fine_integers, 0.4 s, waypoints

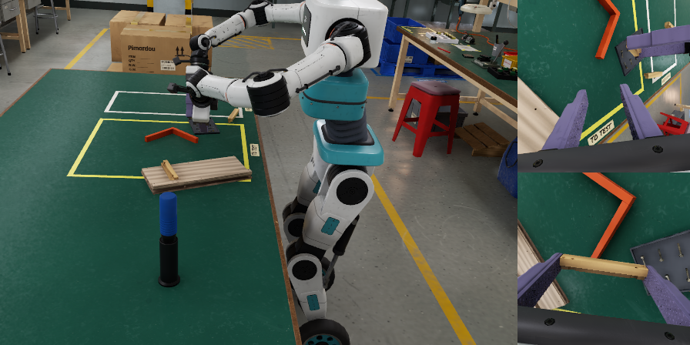R 484 -134 81, -1 46 -89, -28 -86 -44, 119. L 440 36 131, 0 -71 -71, 0 -71 71, 48. Base. Camera 314 1519 724, -4 -89 -46, -100 0 7
48357,-13427,8115,-26455,3765,1064,11913,43952,3581,13128,23550,-1,28,4825,0,0,0

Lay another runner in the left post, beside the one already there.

46859,-9074,8662,-24266,9032,2821,10908,43949,3575,13125,23550,-1,27,4825,-13,4,-2
